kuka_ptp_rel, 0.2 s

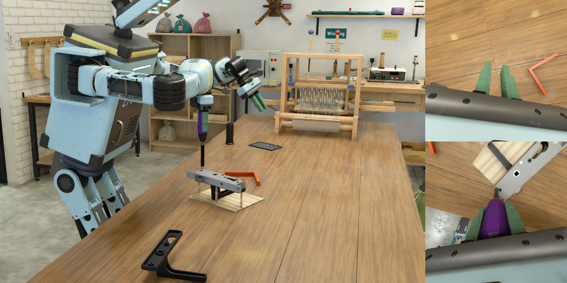R joints 103 19 -82 112 -93 97 62, 382 -27 259, 1 1 -100, 50 -87 0, 33. L joints 68 61 -42 115 -126 83 12, 539 351 275, 57 0 -82, -41 -86 -29, 17. Torso joints 472. Base. Camera 831 -1681 637, -24 94 -24, 97 24 1

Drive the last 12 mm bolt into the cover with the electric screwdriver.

R: PTP_REL {A1 -0.14, A2 -0.10, A3 -0.20, A4 -0.05, A5 -0.12, A6 0.04, A7 0.05}
R: GRIP(0.0)
